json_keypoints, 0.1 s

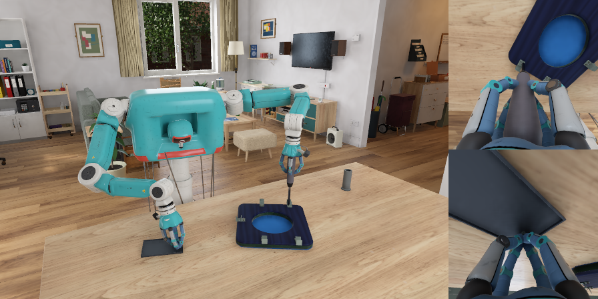R 481 -97 18, 26 15 -95, 21 95 21, 0, tips 0 -5 123, 6 0 123, 0 6 124, -7 0 124. L 377 417 196, -2 0 -100, 82 -57 -1, 22, tips 0 17 122, 18 0 122, 0 -18 122, -17 0 122. Base. Camera 1447 -210 703, -91 28 -32, 30 95 -2
{"right": {"points": [449.8, -115.7, 132.1, 478.6, -106.7, 15.6, 482.9, -87.6, 19.8], "thumb": [0.0, -5.5, 123.1], "index": [6.0, 0.0, 123.4], "middle": [0.0, 6.4, 124.4], "ring": [-6.7, 0.0, 124.3]}, "left": {"points": [378.9, 416.8, 316.4, 394.0, 404.8, 196.2, 359.8, 428.6, 196.7], "thumb": [0.0, 17.3, 122.1], "index": [17.9, 0.0, 122.3], "middle": [0.0, -17.7, 122.3], "ring": [-17.2, 0.0, 122.3]}, "base": [0.0, 0.0, 0.000]}

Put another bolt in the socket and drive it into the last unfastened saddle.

{"right": {"points": [451.2, -114.0, 134.6, 472.7, -109.6, 16.2, 477.2, -90.4, 19.4], "thumb": [0.0, 2.7, 118.4], "index": [-5.6, 0.0, 116.9], "middle": [0.0, -7.5, 116.8], "ring": [7.2, 0.0, 116.7]}, "left": {"points": [378.9, 416.7, 317.5, 387.8, 409.0, 197.3, 365.9, 424.2, 197.7], "thumb": [1.0, -13.6, 98.1], "index": [-24.1, -2.0, 82.3], "middle": [2.0, 25.3, 80.3], "ring": [23.8, -3.0, 83.3]}}
